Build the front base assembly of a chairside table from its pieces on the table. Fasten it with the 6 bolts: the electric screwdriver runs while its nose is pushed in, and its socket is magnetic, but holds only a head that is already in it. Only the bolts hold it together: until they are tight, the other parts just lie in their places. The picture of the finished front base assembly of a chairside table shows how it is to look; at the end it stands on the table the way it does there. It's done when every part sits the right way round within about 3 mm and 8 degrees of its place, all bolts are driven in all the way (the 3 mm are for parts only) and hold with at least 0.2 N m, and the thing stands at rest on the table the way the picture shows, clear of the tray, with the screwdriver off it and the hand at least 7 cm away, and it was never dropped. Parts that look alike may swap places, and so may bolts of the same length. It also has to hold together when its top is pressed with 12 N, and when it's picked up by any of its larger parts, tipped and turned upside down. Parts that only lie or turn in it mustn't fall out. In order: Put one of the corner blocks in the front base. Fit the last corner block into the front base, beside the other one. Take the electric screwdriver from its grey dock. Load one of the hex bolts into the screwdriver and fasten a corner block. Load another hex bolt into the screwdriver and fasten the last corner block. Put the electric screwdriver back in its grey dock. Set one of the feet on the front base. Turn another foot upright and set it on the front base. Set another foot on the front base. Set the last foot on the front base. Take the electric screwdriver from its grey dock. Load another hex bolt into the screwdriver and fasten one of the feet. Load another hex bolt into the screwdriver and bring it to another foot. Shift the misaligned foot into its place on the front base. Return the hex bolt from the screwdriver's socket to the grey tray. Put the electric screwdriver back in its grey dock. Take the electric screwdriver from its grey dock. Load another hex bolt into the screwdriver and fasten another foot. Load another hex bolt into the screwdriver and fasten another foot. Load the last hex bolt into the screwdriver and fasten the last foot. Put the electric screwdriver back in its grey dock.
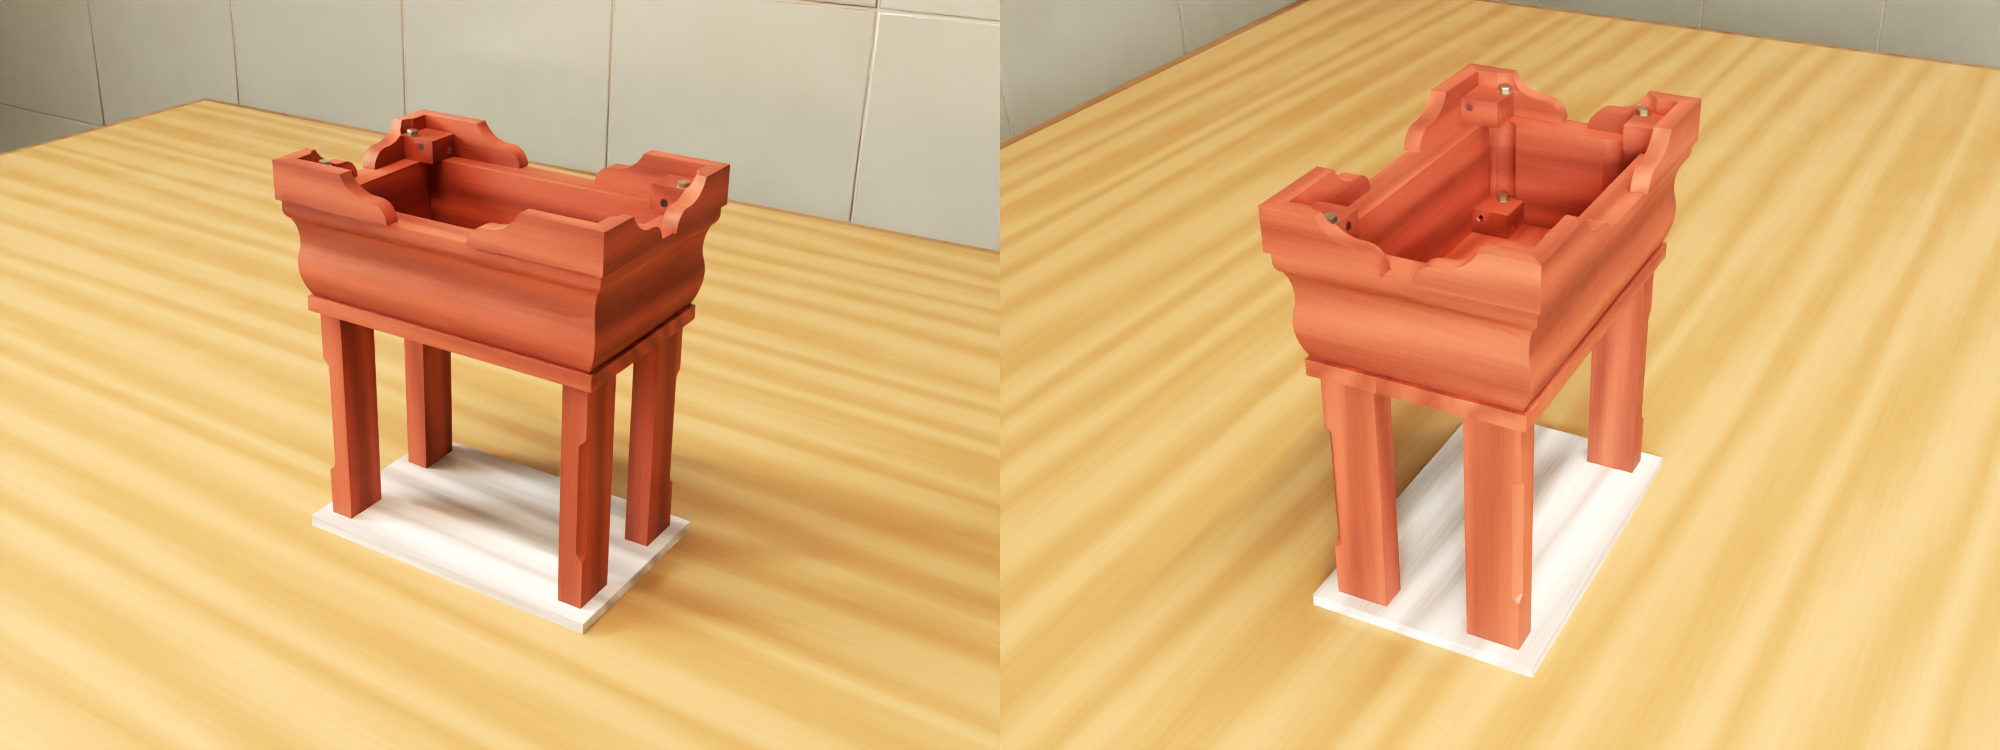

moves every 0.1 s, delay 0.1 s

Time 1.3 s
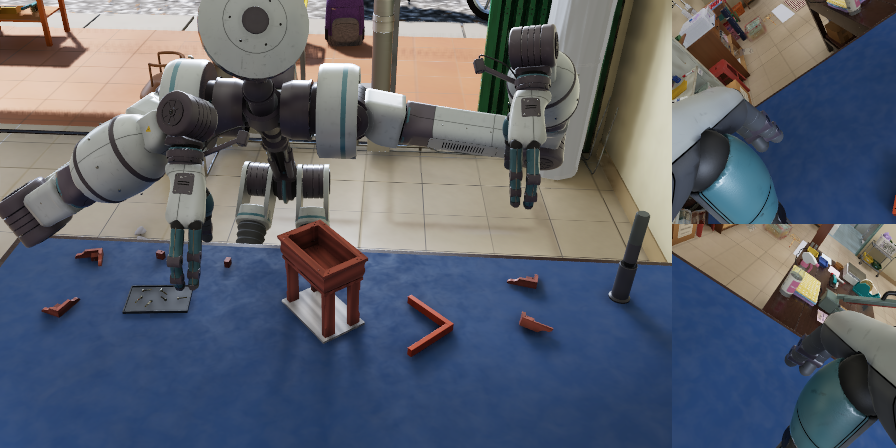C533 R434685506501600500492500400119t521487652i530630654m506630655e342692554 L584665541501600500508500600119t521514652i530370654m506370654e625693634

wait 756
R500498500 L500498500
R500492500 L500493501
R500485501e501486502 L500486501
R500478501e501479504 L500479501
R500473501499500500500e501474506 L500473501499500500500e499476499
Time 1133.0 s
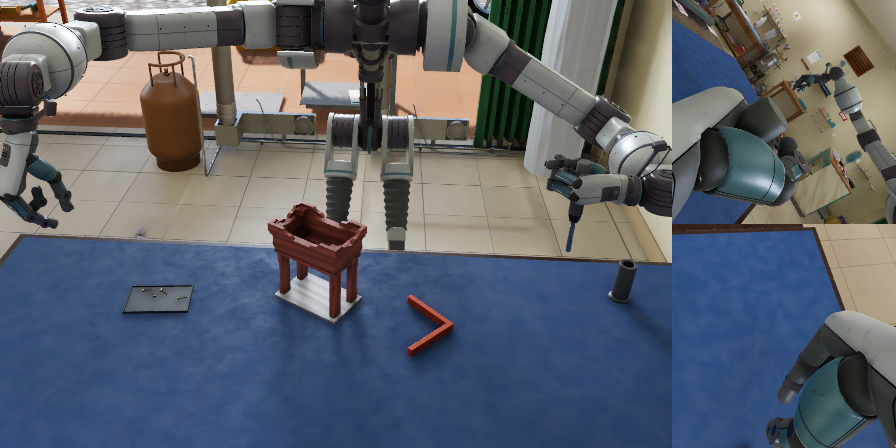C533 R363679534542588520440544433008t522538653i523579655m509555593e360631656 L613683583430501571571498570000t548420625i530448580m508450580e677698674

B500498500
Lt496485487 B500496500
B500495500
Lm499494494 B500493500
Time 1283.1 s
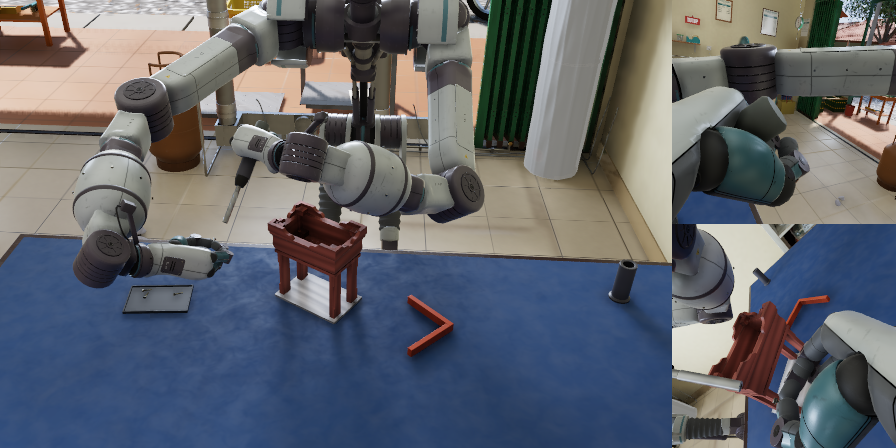C533 R434706545527534590590525464000t525551633i528566635m509555583e391660612 L454679596494567574593531479000t548420626i530448580m508450581e566707596

hold
Rm500500502
Lm499499495
hold
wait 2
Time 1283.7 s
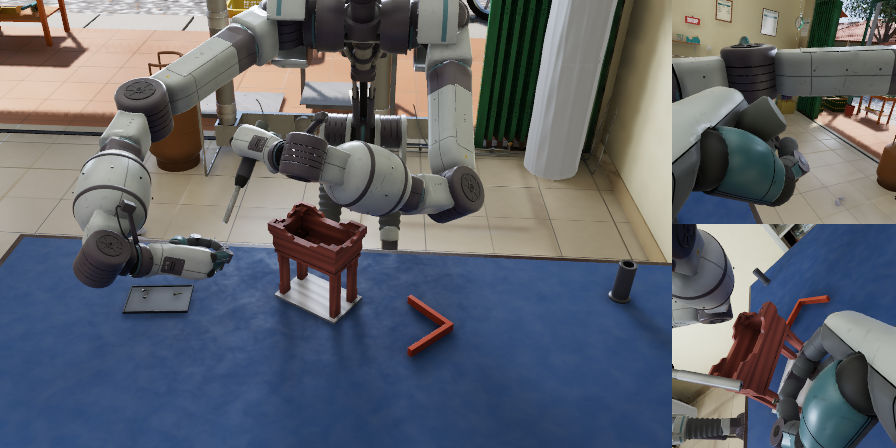C533 R434706545527534590590525464000t525550633i528566634m509554587e391660612 L454679596494567574593531479000t548420626i530448580m507450580e566707596

Lm500498495
hold
hold
hold
hold
hold
hold
hold
Lm501498495
hold
hold
Lm500498495
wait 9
Lm499498495
Lt495491494
hold
hold
hold
Lt496491493m500498495
hold
hold
hold
hold
Lm501498495
hold
hold
hold
hold
hold
hold
Lm500497496
hold
hold
hold
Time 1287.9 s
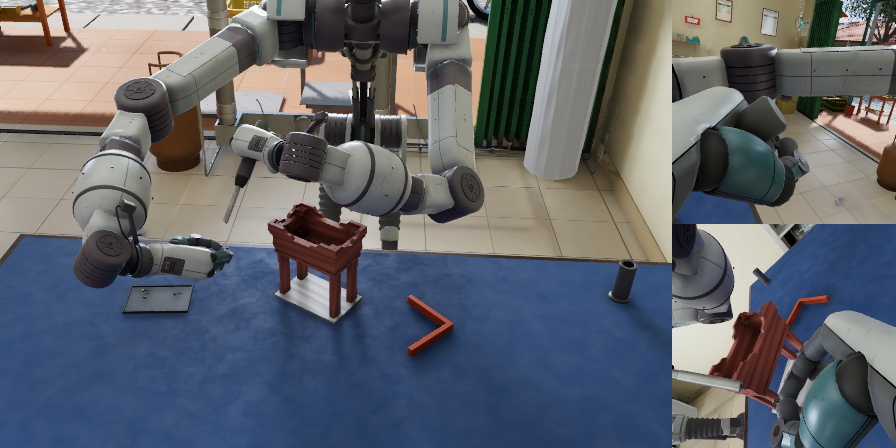C533 R434706545527534590590525464000t525550633i528566634m509554587e391660612 L454679596494567574593531479000t548420625i530448580m507450581e566707596

Lm499498495
hold
hold
Lm500498495
hold
hold
hold
hold
Lt497491493
hold
hold
hold
Lt496491493
hold
hold
Lm501499495
hold
hold
hold
Lm500498495
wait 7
Lm499498495
hold
hold
Lm500498495
hold
hold
hold
R500499500 L497504497498501498500
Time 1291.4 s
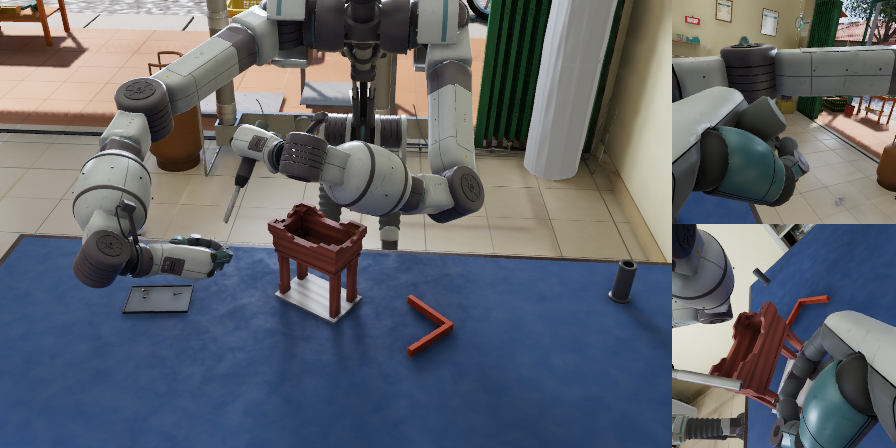C533 R434706545527534590590525464000t525550633i528566634m509554587e391660612 L454679596494567574593531479000t548420625i530448580m507450580e566707596

R500499499 L493510493497503496500t496491494e496487490
L491513490496504496500e498479485
R500500499 L492513489497504496500
L496507493
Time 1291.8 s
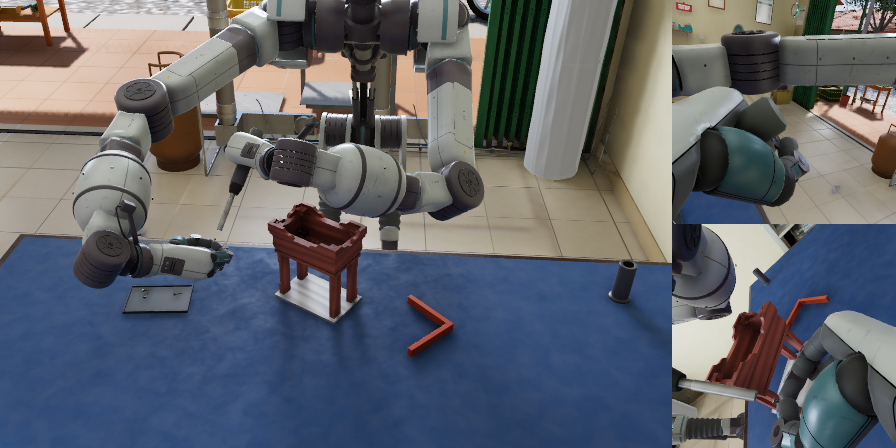C533 R434706544527534590590525464000t525550633i528566634m509554587e391661612 L451684592501569573593526474000t548420626i530448580m507450580e564701592

L498503498498501499500
hold
hold
Lm501498495
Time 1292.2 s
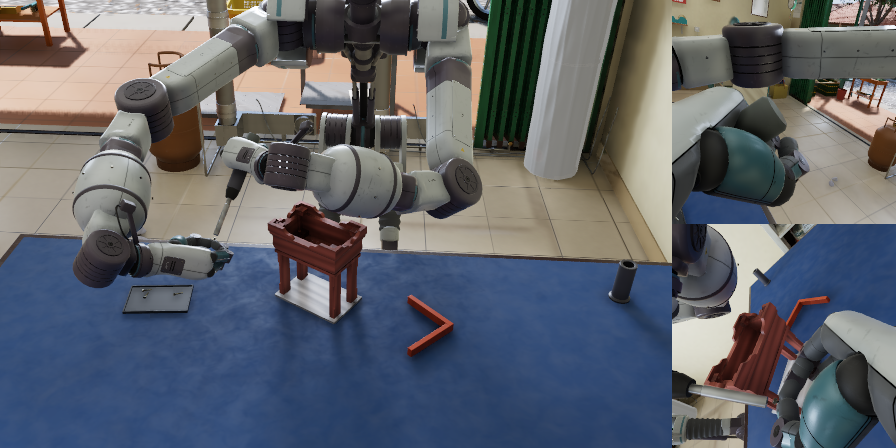C533 R434706544527534590590525464000t525550633i528566634m509554587e391661612 L451685592503569572593524473000t548420626i530448580m508450580e563700592

hold
hold
Lm500498495
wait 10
Li502495489m499498495
hold
hold
hold
hold
hold
hold
Li501495489m500497495
hold
hold
hold
hold
Lm501498495
hold
hold
Lm500498495
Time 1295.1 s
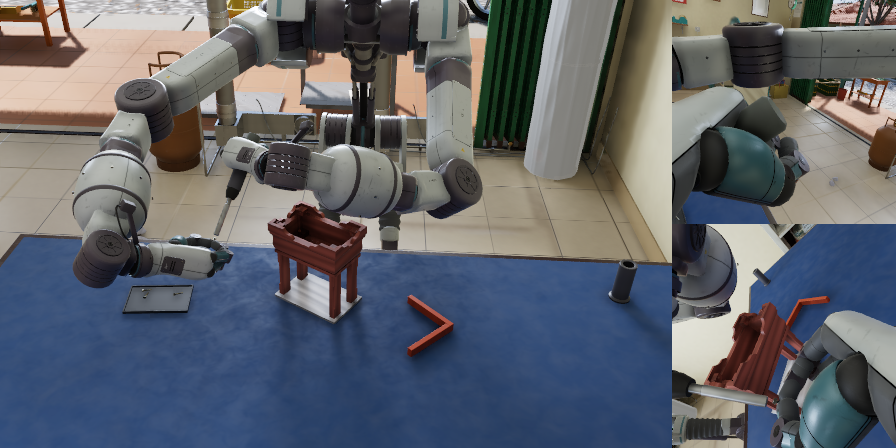C533 R434706544527534590590525464000t525550633i528566634m509554587e391661612 L451685591503569572593524473000t547420625i530448580m507450580e563700592

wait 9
Lt495491493m499498495
hold
hold
Lt496491493m500498495
hold
hold
hold
hold
hold
hold
Li501495489
hold
R500499502501498499500
R500499503501497498500
R501499503501498498500 Lm501498495
R501498501
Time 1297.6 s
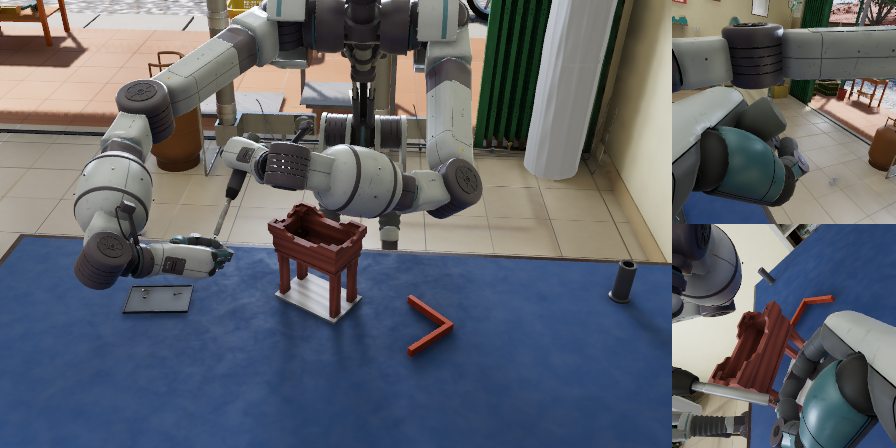C533 R434705545525533591591523467000t525550633i528566634m509554587e391661611 L451685591503569572593524473000t547420625i530448580m508450581e563700592

R500498501
R501498501
hold
R501500502
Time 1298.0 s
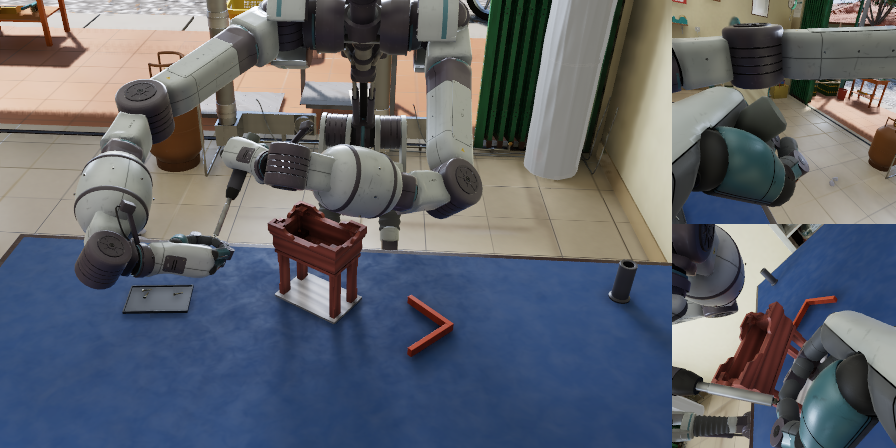C533 R434705545525533591591523467000t525550633i528566634m509554587e391661611 L451685591503569572593524473000t547420625i530448580m508450581e563700592

Lm500498495
R500500502t500502500
R500500502e498497501
R500501503
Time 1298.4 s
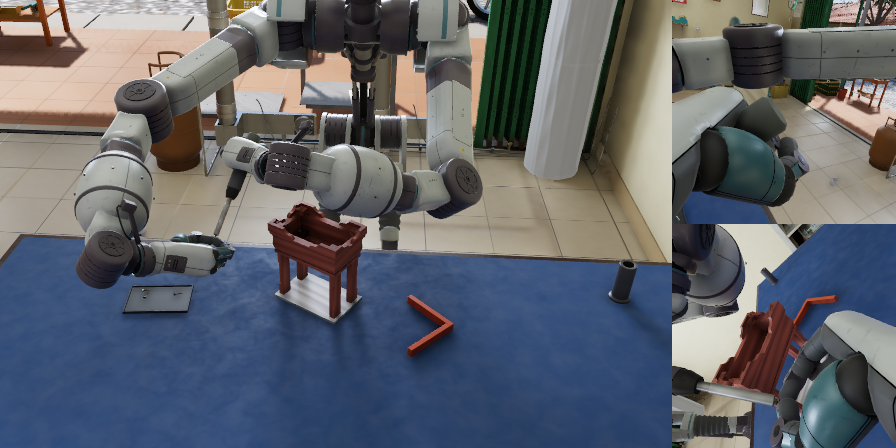C533 R434705546525533591591523467000t525551633i528566634m509554587e390661612 L451685591503570572593524473000t547420625i530448580m508450581e563700592

R501500502496499501500
R501499501491498503500 Lm499499495
R501497500488498504500
R500497500488498503500
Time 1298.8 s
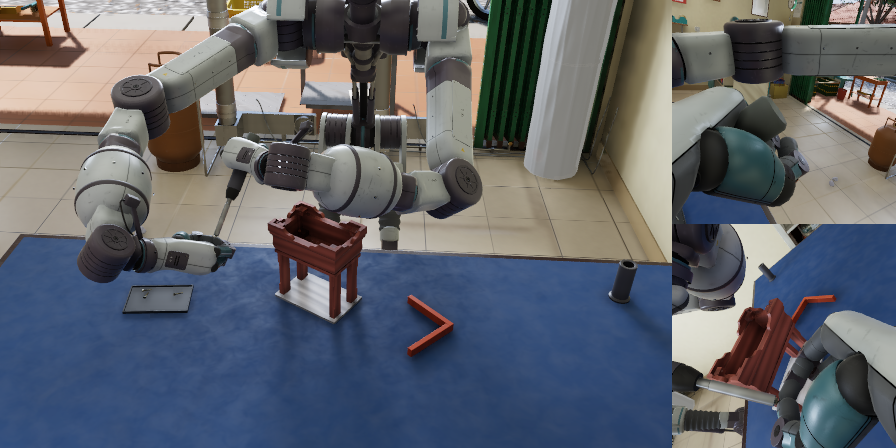C533 R435705546522542588591523467000t525551633i528566635m509554587e387658614 L451685592503569572593524473000t547420625i530448580m507450581e563700592

R500497500488498503500
R501497499488498503500e489487507
R501497499489498503500
R501497500490498503500 Lm500498495
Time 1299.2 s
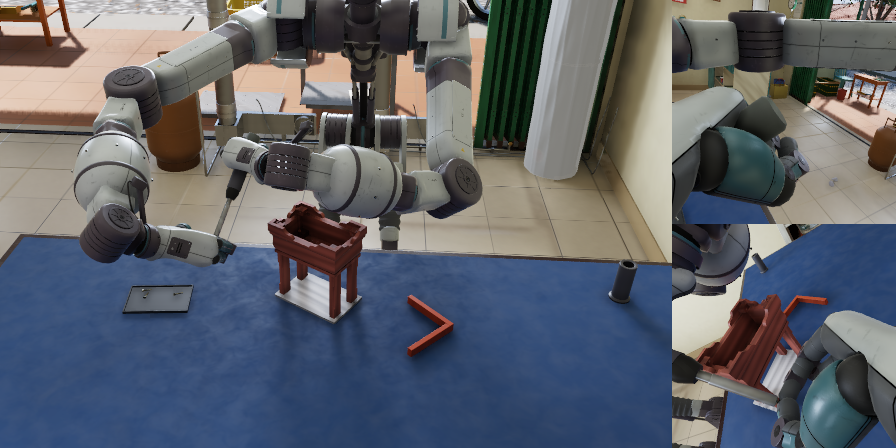C533 R434704545517557581591522466000t525551633i528566635m509554587e383653616 L451685591503569572593524473000t547420625i530448580m507450581e563700592

R500498500493499502500
R500497499496499501500
hold
hold
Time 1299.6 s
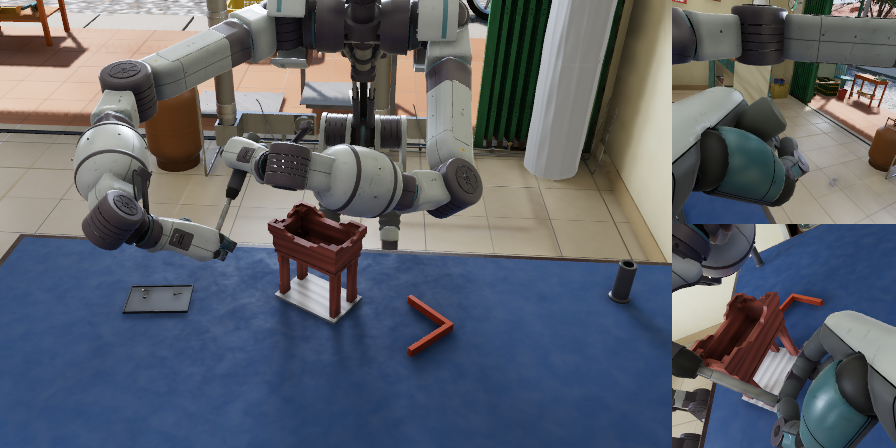C533 R434704545514562577592521466000t525551633i528566635m509554587e382652618 L451685592503569572593524473000t547420625i530448580m507450581e563700592

Lt497491494
hold
hold
Lm501498495
hold
hold
Lt496491493m500498495
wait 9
Lm499498495
hold
hold
Lm500498495
hold
hold
hold
hold
hold
Ri500498499
Rt500501500i500499500
Rt500499500i500501500
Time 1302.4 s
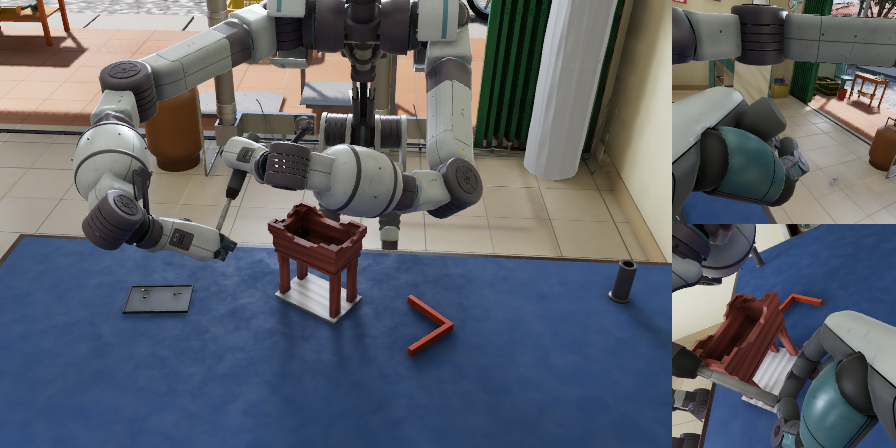C533 R434704545514562577592521466000t525551633i528566635m509554587e382652618 L451685591503569572593524473000t548420626i530448580m507450581e563700592

hold
Rt500498500i500501500
Ri500502500
Rt500496500i500503500m500500501
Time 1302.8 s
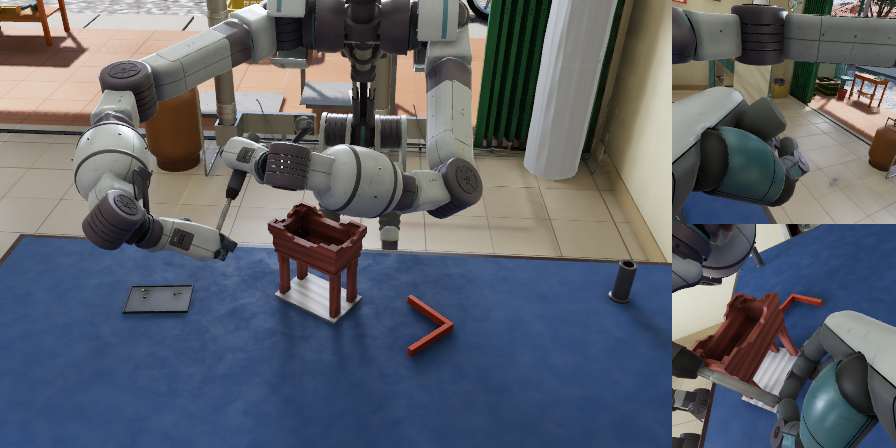C533 R435704545514562577592521466000t525549633i528568635m509554587e382652618 L451685591503569572593524473000t548420626i530448580m507450581e563700592

Rt500493500i499507500m500500504 Lm501498495
Rm500500505
hold
Rm500500502 Lm500498495
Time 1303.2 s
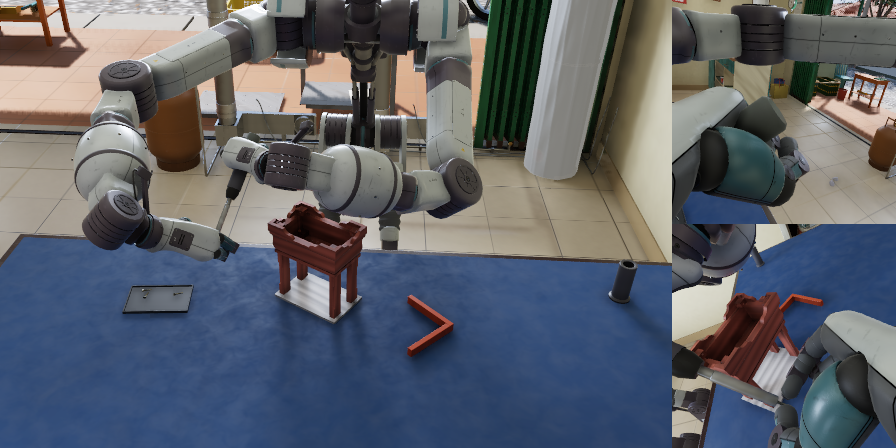C533 R434704545514562577592521466001t525542633i527575635m509554592e382652618 L451685591503569572593524473000t548420626i530448580m508450581e563700592

Rm500500501
Rm500500501
R499498497
R498496493
R498494489 Lt496491494
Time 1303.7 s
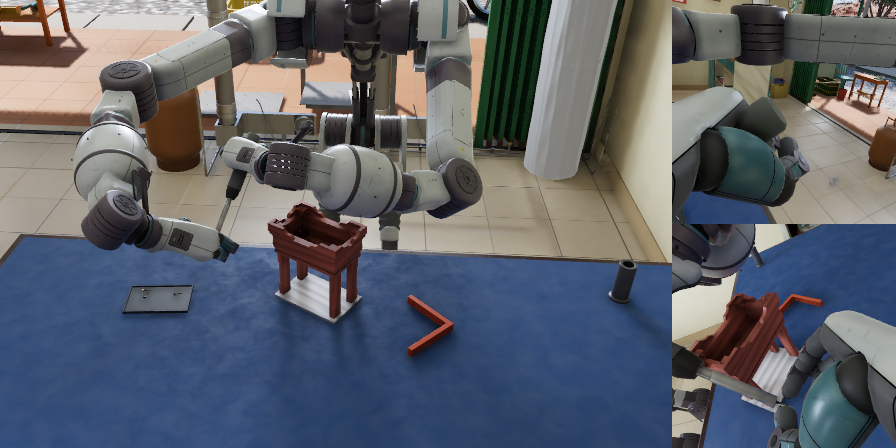C533 R434703544514562577591521466002t525542633i527575635m509554592e383652617 L451685592503569572593524473000t548420626i530448580m508450581e563700592

R498494489 L501498500500499500500
R499496492 L505490499503496500500
R498498498499500500500 L510480497508491500500e518503501
R493497509498502499500 L513473495514485500500
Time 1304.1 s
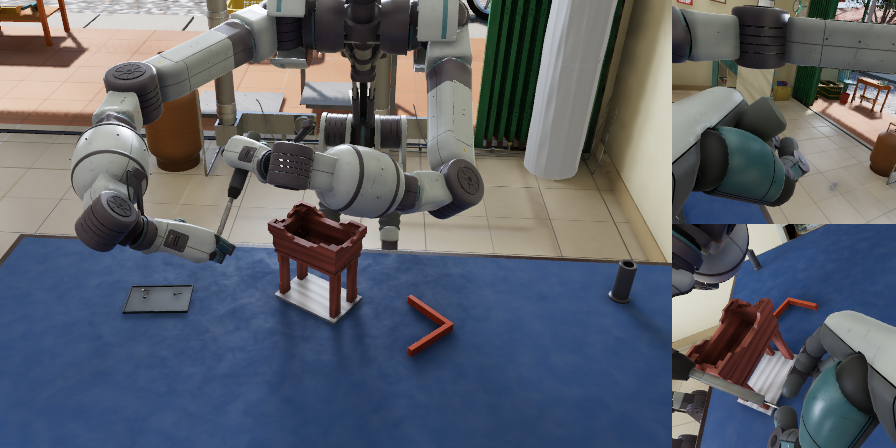C533 R433702540515562577592521466002t525542633i527575635m509554592e385651614 L453681591499565576595525480000t548420626i530448580m508450581e566701592

R484493520497505498500e470495527 L514472493520481500500m499498495
R475489529495508496500 L514474492524480500500
R471486534494510494500 L512476493526481501500
R472489533494511494500 L512480493527483502500m500498495
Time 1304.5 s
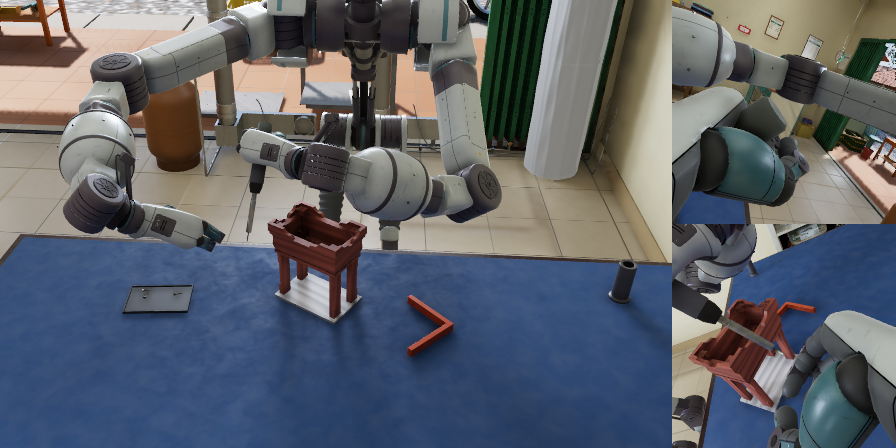C533 R426698550524566571589515456002t525542633i527575635m509554592e371650630 L457669588477539589596526514000t548420626i530448580m507450580e578708598

R475490528494510495500 L513480493528484503500t496491493
R481491522496507496500e474495538 L514479492529485504500e523529525
R486494518498504497500 L513479492529487505500
R492496510499502498500 L513478492526489505500
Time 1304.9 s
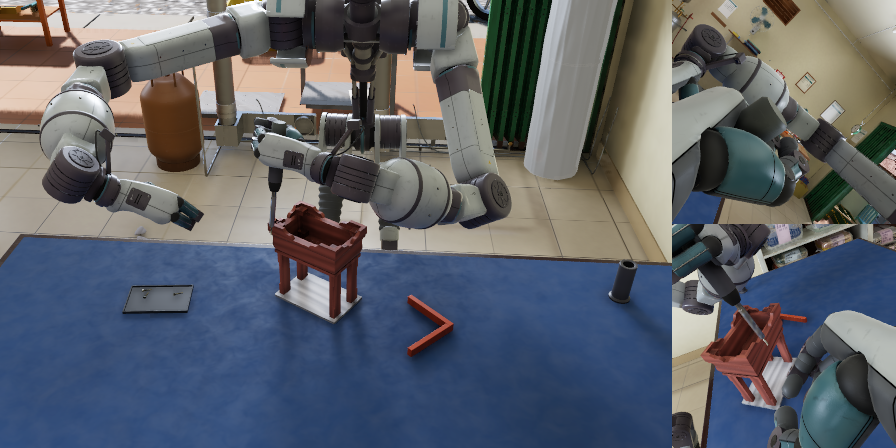C533 R418695560535569564584507447002t525542633i527575635m509554592e359648646 L461659585456501590589518543000t548420626i530448580m507450580e587720608

L514477492522492505500
R499500500 L511489495514495504500
L506503496507498502500
L502508499m501498495
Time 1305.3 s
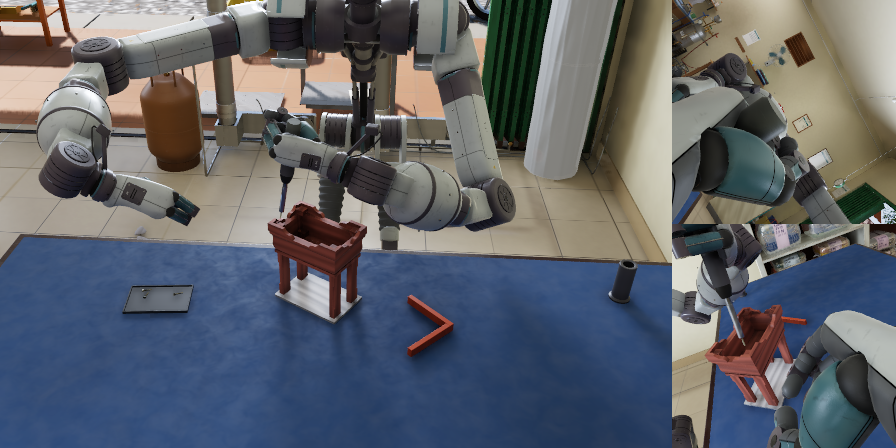C533 R417694561536569563584506446002t525542633i527575635m509554592e358648648 L465654583450479584584511553000t548420626i530448580m507450580e591726615

hold
hold
hold
hold
hold
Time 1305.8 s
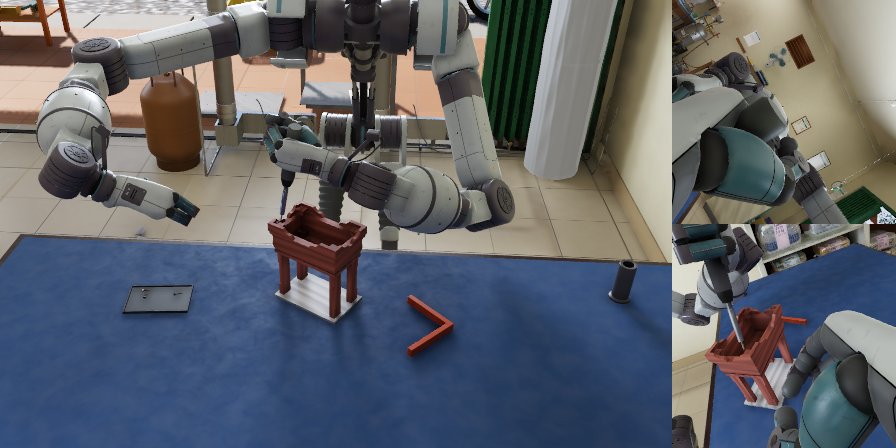C533 R417694561536569563584506446002t525542633i527575635m509554592e358648648 L465655582450478584584511553000t548420626i530448580m508450580e591727615

hold
hold
L500499500m500498496
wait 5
Li502495489
hold
Lm499498495
hold
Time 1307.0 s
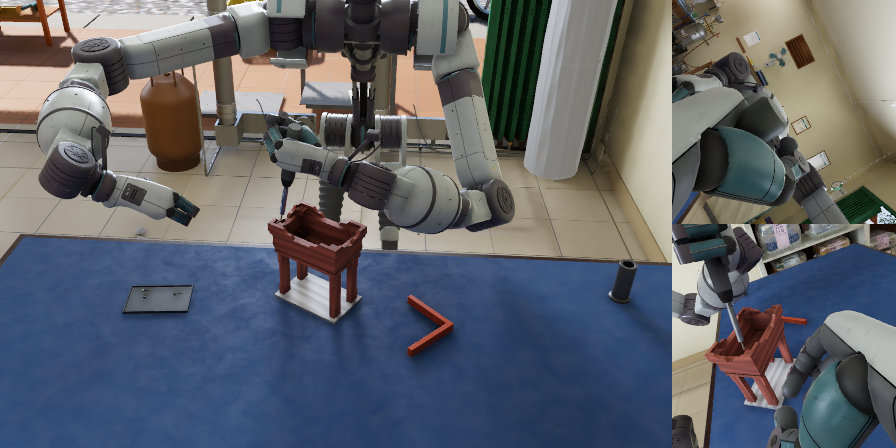C533 R417694561536569563584506446002t525542633i527575635m509554592e358648648 L465654582450478584584511553000t548420626i530448580m507450580e591726615

hold
hold
hold
Lm500498496
Li501495489
hold
hold
Lm501498495
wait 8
Lm500498496
hold
hold
hold
hold
Lm499498495
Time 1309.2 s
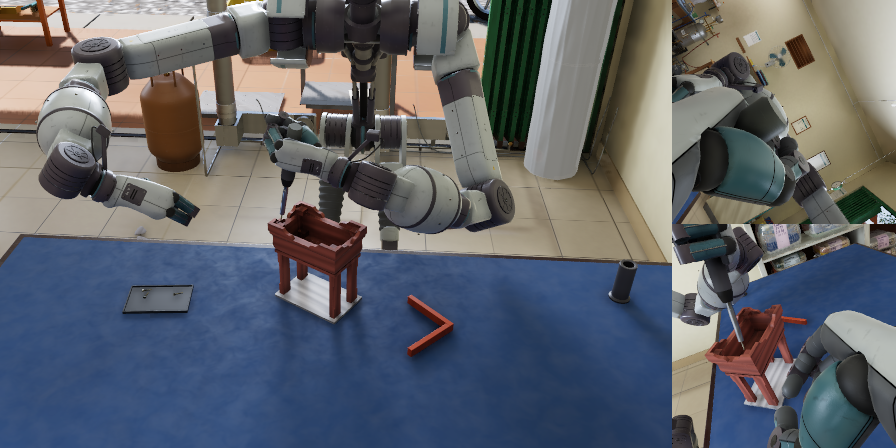C533 R417694561536569563584506446002t525542633i527575635m509554592e358648648 L465654582450478584584511553000t548420626i530448580m507450580e591726615

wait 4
Lm500498496
hold
Lm501498496
hold
hold
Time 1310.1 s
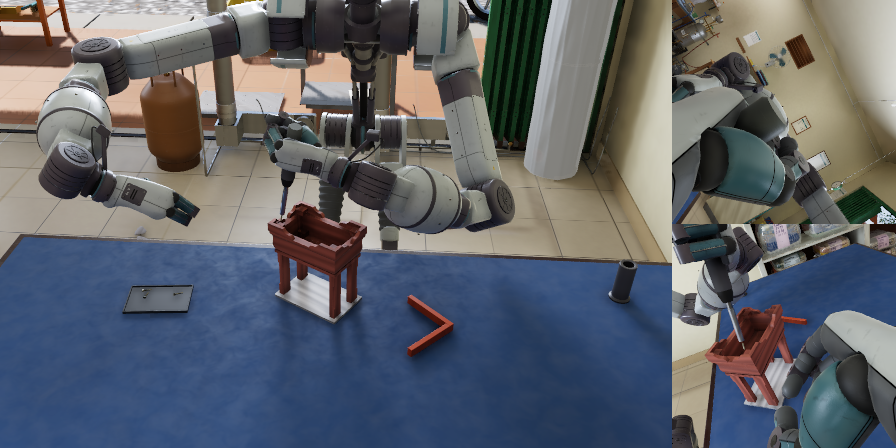C533 R417694561536569563584506446002t525542633i527575635m509554592e358648648 L465654582450478584584511553000t548420626i530448580m508450581e591726615

Lt495491494
hold
Lm500498495
hold
Lt496491493
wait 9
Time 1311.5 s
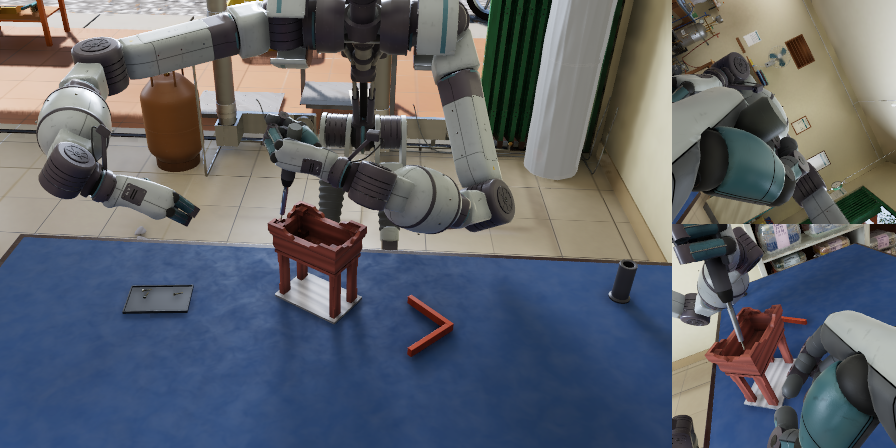C533 R417694561536569563584506446002t525542633i527575635m509554592e358648648 L465654582450478584584511553000t547420626i530448580m508450580e591726615

hold
hold
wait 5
Lm499498496
hold
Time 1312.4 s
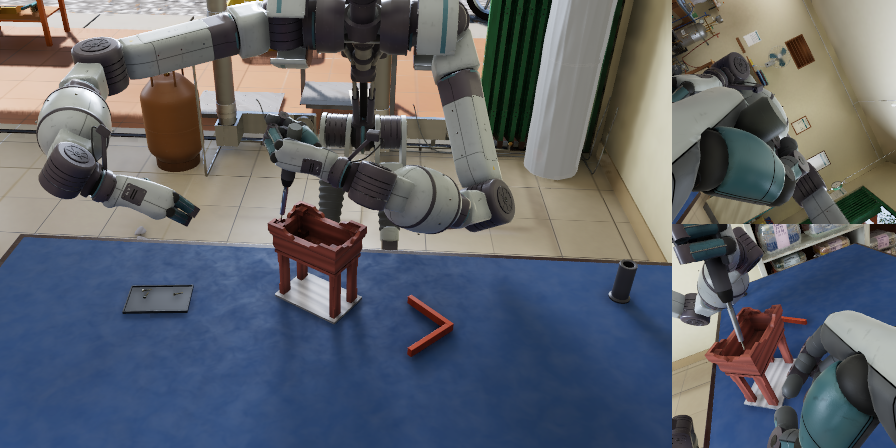C533 R417694561536569563584506446002t525542633i527575635m509554592e358648648 L465654582450478584584511553000t547420626i530448580m507450580e591726615

hold
hold
hold
Lm500498495
hold
Lm501498495
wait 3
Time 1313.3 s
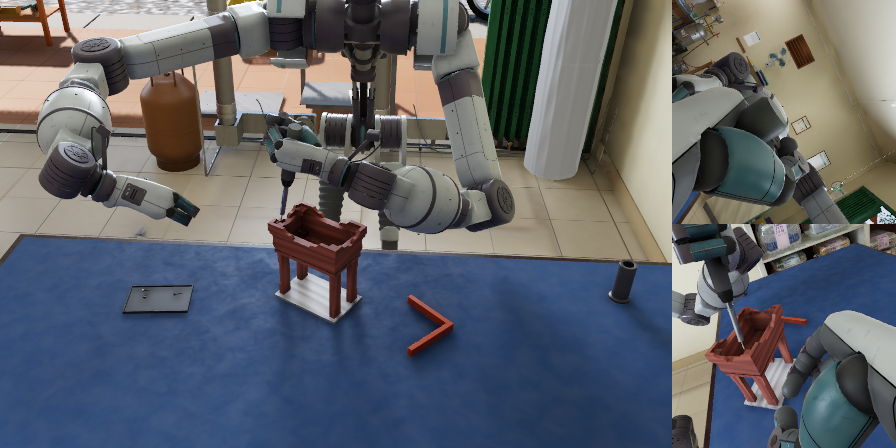C533 R417694561536569563584506446002t525542633i527575635m509554592e358648648 L465654582450478584584511553000t547420626i530448580m508450580e591726615

hold
hold
Lt497491493m500498496
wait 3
Lt496491493
hold
hold
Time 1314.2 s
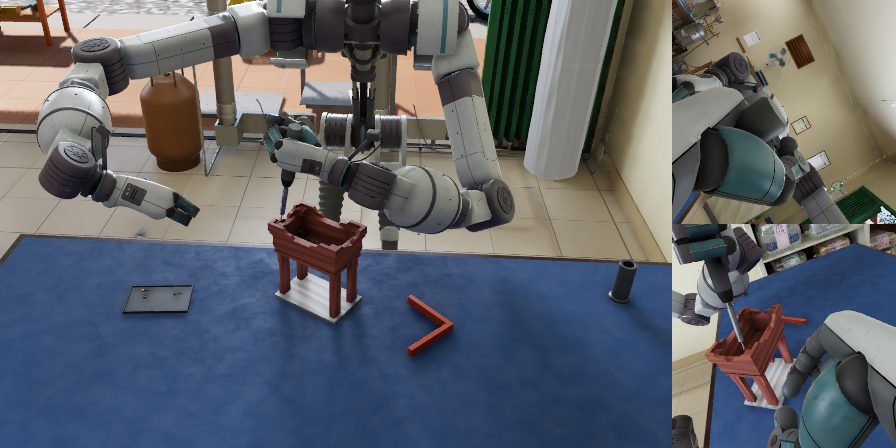C533 R417694561536569563584506446002t525542633i527575635m509554592e358648648 L465654582450478584584511553000t548420625i530448580m508450581e591726615

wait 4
L498501503499500501500
L497502505t496491494
L497503504499500501500
L499501502
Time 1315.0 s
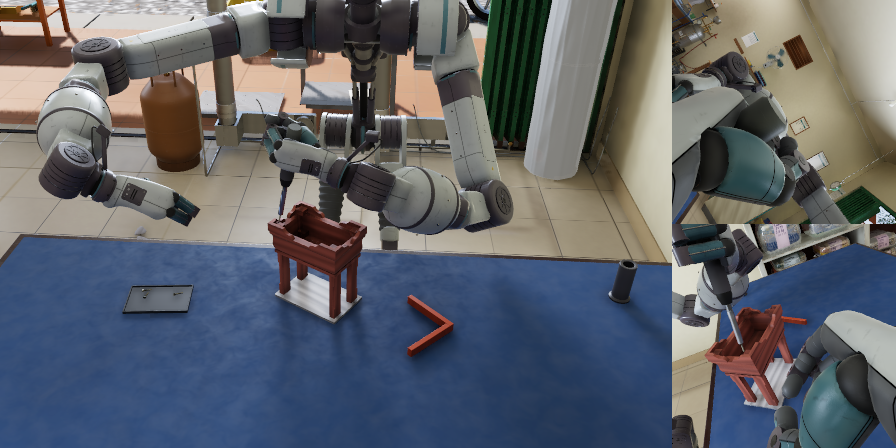C533 R417694561536569563584506446002t525542633i527575635m509554592e358648648 L464655584450478584584512553000t548420625i530448580m508450581e590728617

L499502501
L500502501
L499503501
Lm500499495
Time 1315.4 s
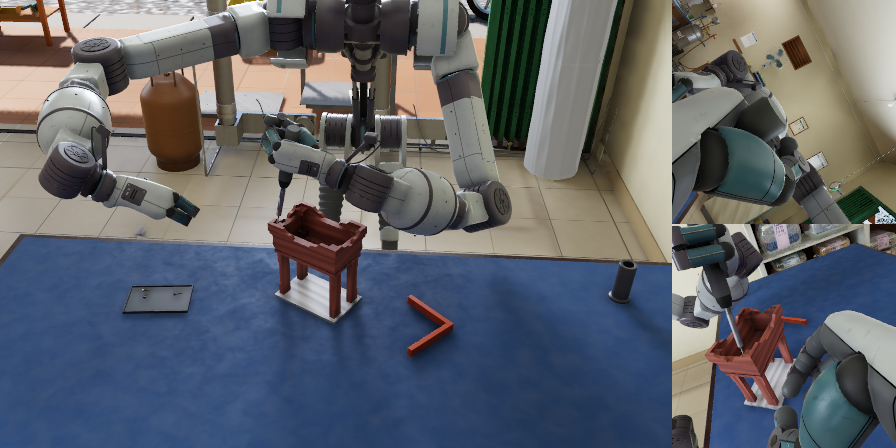C533 R417694561536569563584506446002t525542633i527575635m509554592e358648648 L464656584450478584584513553000t548420626i530448580m508450581e590728617

L500501501
hold
L501500500i501495490
L501500499
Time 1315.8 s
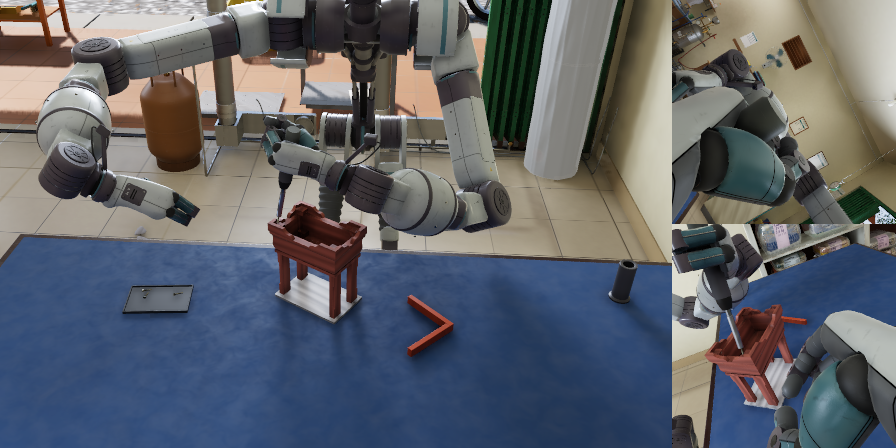C533 R417694561536569563584506446002t525542633i527575635m509554592e358648648 L464657584450478584584513553000t548420626i530448580m508450580e590729617

hold
hold
L501500500m500498496
hold
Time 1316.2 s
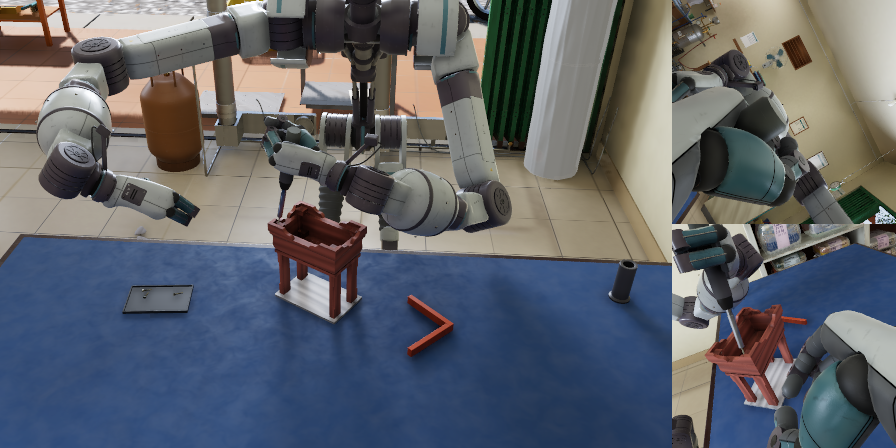C533 R417694561536569563584506446002t525542633i527575635m509554592e358648648 L464657584450478584584513553000t548420626i530448580m508450580e590729618

L501500499t496492494
hold
hold
L499499501
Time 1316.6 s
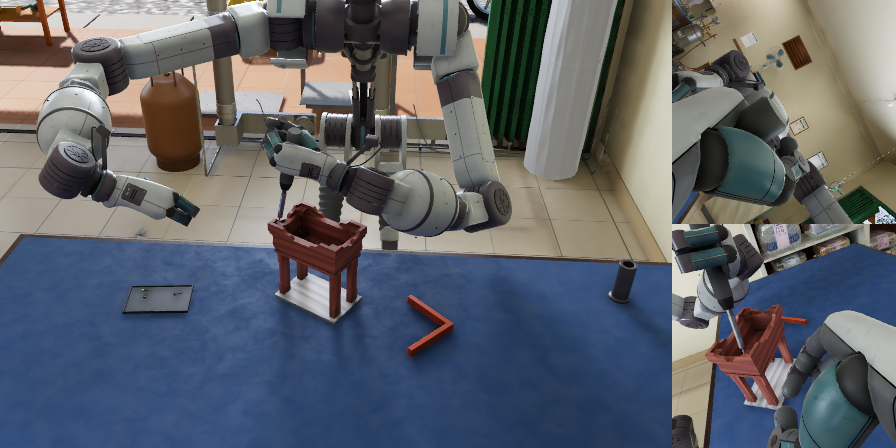C533 R417694561536569563584506446002t525542633i527575635m509554592e358648648 L465657583450478584584513553000t548420626i530448580m508450581e590729618

hold
hold
Li501495489
hold
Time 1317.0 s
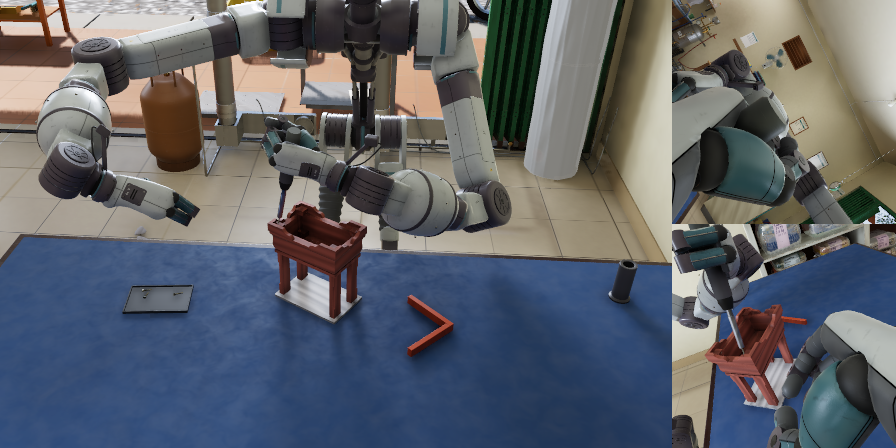C533 R417694561536569563584506446002t525542633i527575635m509554592e358648648 L464657584450478584584513553000t548420626i530448580m508450580e590729618

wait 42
Lm500498495
hold
hold
Li502495489
hold
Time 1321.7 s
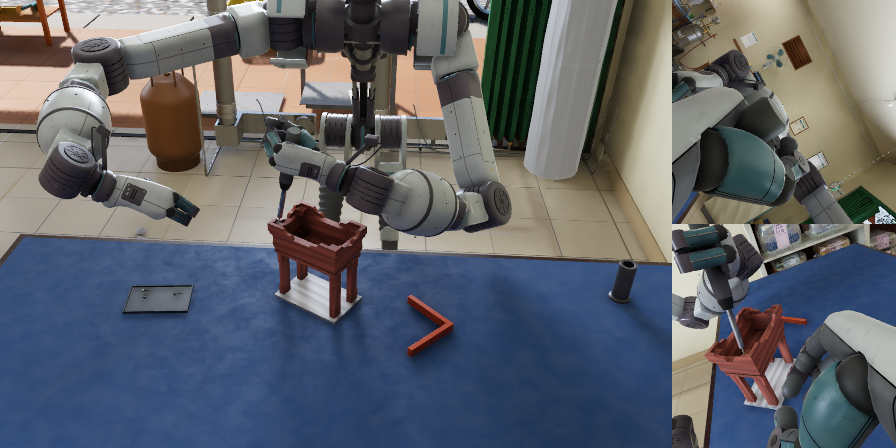C533 R417694561536569563584506446002t525542633i527575635m509554592e358648648 L464657584450478584584513553000t548420626i530448580m508450580e590729618

L499500501
L497500503498500498500e505495495
L495501504498500497500
L495500504497500497500
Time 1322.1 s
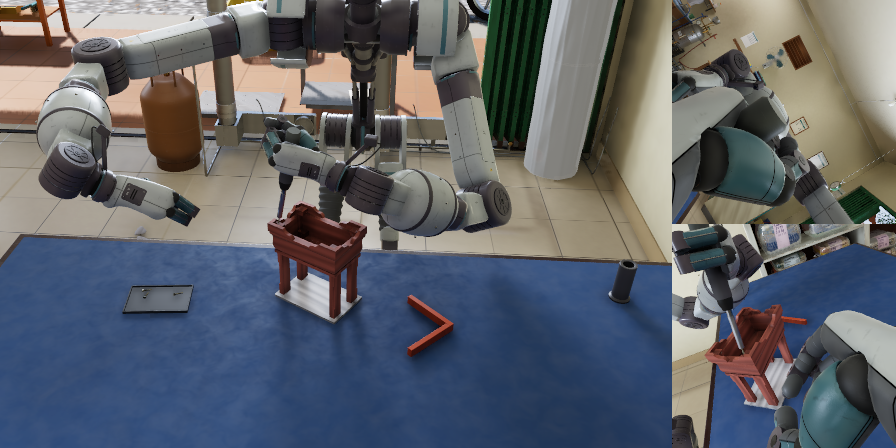C533 R417694561536569563584506446002t525542633i527575635m509554592e358648648 L464657584450479584584512553000t548420626i530448580m508450580e591728616

L496500503497500497500
L496500503497500497500
L496501504498499497500
L495501504498500497500i501495490
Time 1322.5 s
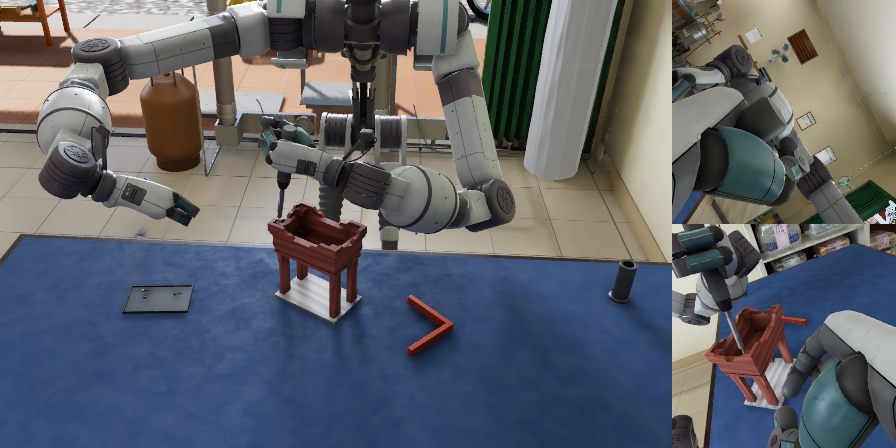C533 R417694561536569563584506446002t525542633i527575635m509554592e358648648 L462658586449483585584511553000t548420626i530448580m508450580e592726615

L495501504497500497500
L495501503497500497500
L496501503497499497500
L496501503497500497500
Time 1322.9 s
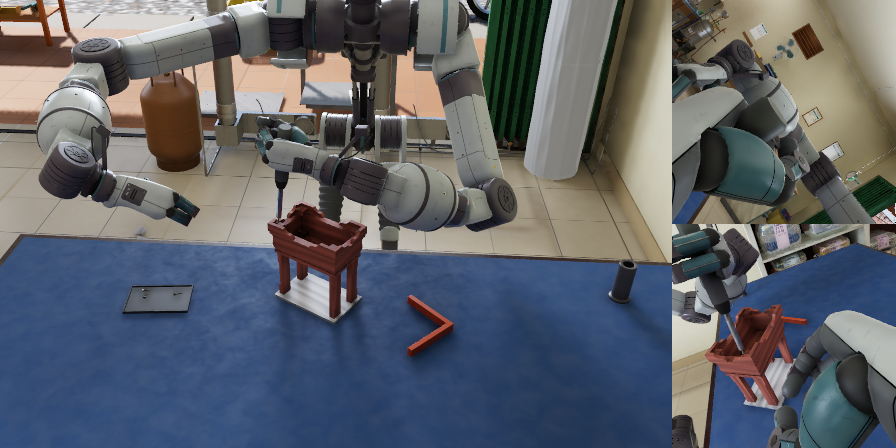C533 R417694561536569563584506446002t525542633i527575635m509554592e358648648 L460659587449487585585509553000t548420626i530448580m508450580e592724613

L496501504497500497500
L496502503498500497500m500498496
L496502503498500497500
L496502503498500497500
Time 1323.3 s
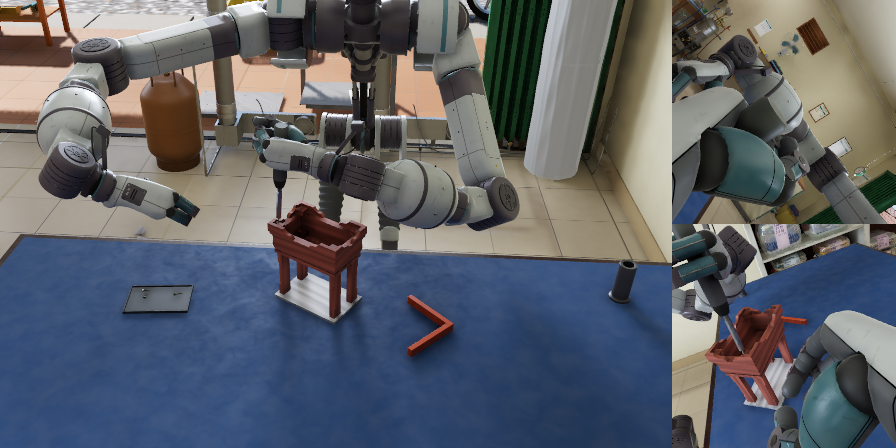C533 R417694561536569563584506446002t525542633i527575635m509554592e358648648 L458660588448491585585507552000t548420626i530448580m508450580e593723612

L496502503497500498500
L497503502
hold
L499501501499500499500i501495489
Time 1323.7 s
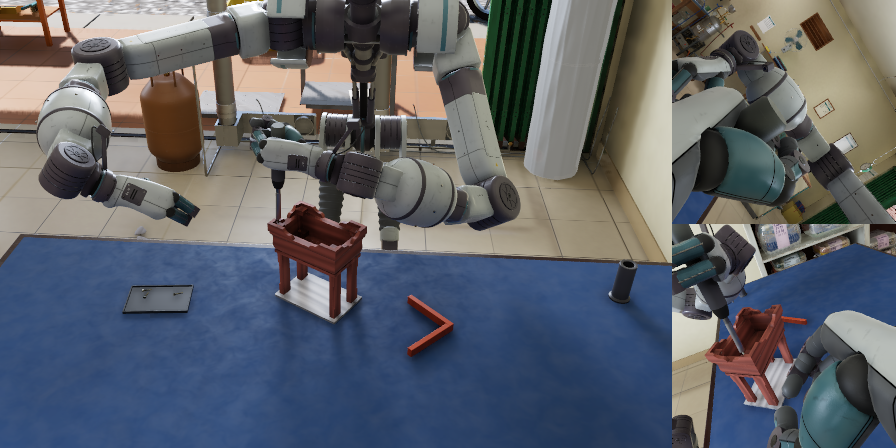C533 R417694561536569563584506446002t525542633i527575635m509554592e358648648 L457661589448494585585507552000t548420626i530448580m508450581e592722611

hold
L500499500
hold
hold
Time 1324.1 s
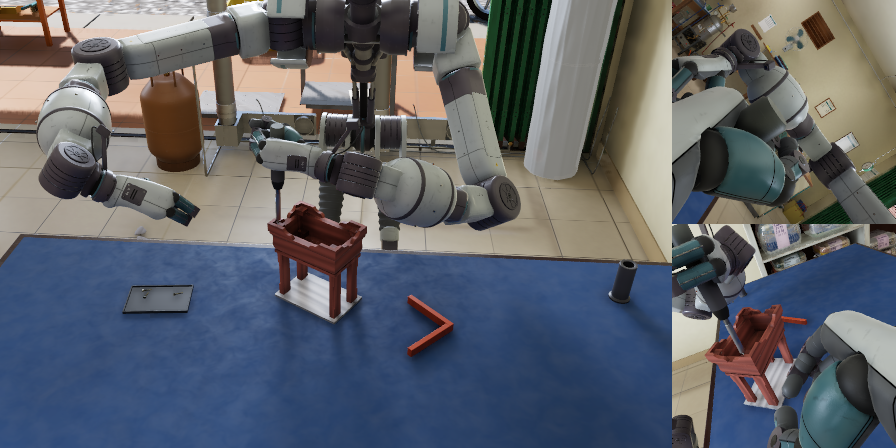C533 R417694561536569563584506446002t525542633i527575635m509554592e358648648 L457661589448494585585507552000t548420626i530448580m508450581e593722611

Lt495492494
hold
Lm500498495
hold
hold
Lt496491494
hold
hold
hold
hold
hold
hold
hold
hold
hold
hold
hold
Lt496491493
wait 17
Lm500498496
hold
Lt497491493
hold
hold
hold
hold
hold
hold
L500500501499500499500
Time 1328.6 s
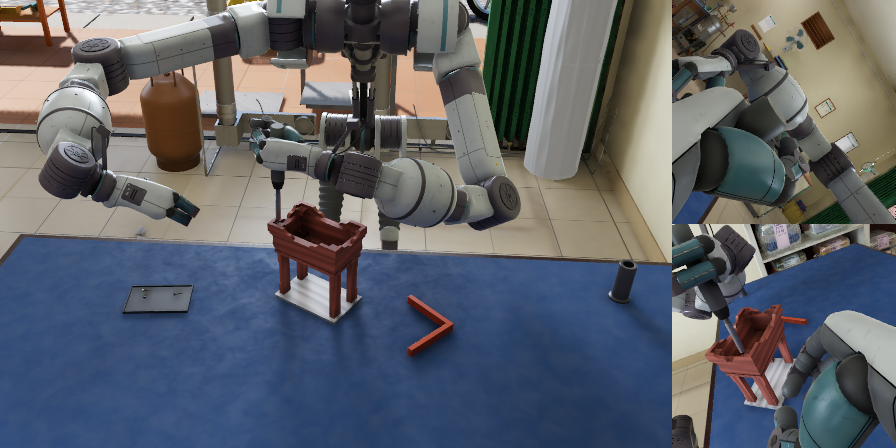C533 R417694561536569563584506446002t525542633i527575635m509554592e358648648 L457661589448494585585507552000t548420625i530448580m508450581e593722611

L499502502
L498503502498500498500
L498503502
L499502502
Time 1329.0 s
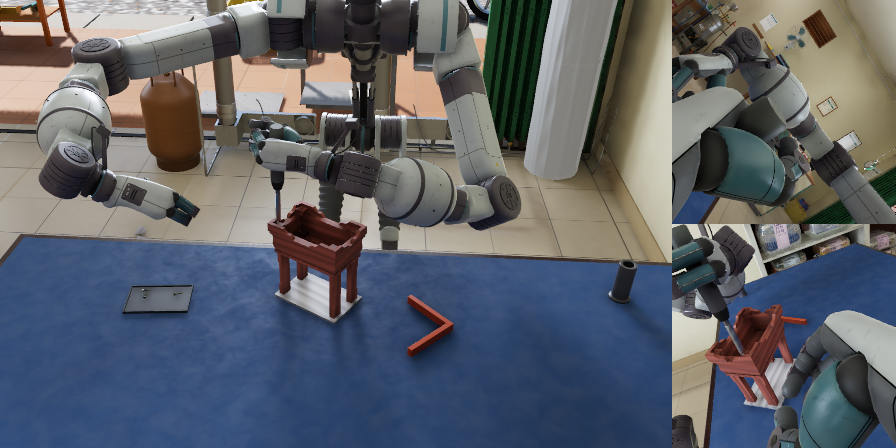C533 R417694561536569563584506446002t525542633i527575635m509554592e358648648 L456662590448496585585506552000t548420625i530448580m508450581e593721611

L499503502
L499504501t496491494
L499505501
L499505500
